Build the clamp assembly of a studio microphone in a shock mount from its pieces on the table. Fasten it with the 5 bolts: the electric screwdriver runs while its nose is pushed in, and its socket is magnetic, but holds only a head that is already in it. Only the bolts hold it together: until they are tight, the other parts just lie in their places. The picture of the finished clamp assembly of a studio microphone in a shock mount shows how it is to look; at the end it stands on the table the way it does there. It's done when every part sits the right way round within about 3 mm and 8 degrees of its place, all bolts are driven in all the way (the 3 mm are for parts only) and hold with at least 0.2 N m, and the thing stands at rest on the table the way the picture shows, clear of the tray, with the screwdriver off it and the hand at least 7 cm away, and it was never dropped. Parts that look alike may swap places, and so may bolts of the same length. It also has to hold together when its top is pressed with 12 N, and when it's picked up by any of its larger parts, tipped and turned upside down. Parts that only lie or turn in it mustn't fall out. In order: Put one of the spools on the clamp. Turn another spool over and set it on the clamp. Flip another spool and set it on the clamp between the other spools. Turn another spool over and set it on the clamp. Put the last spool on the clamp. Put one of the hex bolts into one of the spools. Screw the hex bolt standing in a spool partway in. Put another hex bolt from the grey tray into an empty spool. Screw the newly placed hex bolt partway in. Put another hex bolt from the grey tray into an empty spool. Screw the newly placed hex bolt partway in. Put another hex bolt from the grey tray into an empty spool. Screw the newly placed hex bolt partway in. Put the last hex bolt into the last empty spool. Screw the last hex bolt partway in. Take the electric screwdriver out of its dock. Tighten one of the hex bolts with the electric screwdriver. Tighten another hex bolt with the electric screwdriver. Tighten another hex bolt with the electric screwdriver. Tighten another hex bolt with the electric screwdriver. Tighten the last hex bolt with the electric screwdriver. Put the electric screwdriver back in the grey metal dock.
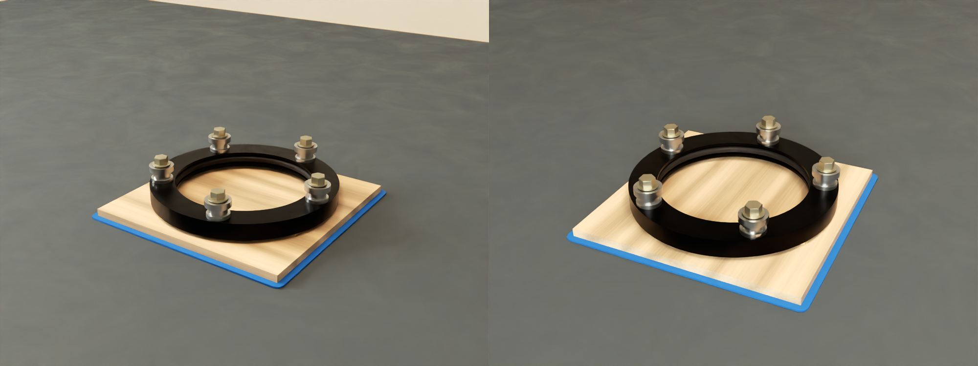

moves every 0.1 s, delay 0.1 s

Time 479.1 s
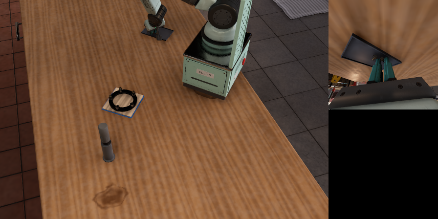C549 R484792642487583554409512459011e475670578

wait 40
R500496500
R500490500
R499481497498495499500
R497474492494487498500
R494471482491479495500
R493471470489474493500
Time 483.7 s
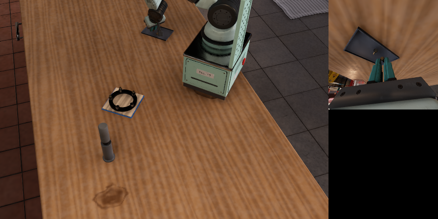C549 R483784640483586548415512448011e483656581

R492477460489472491500
R491482454489470490500
R490491450490470489500
R490497448491470488500
R491501447493471487500
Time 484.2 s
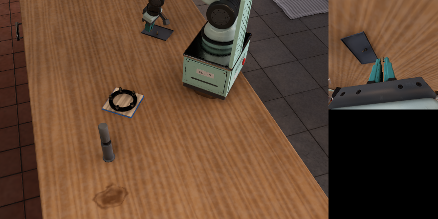C549 R478775618481596522454511412011e496639582

R492501445494470486500
R492501445496470486500
R492500446497471486500
R492501447499471486500
R492503448500472486500e488507489
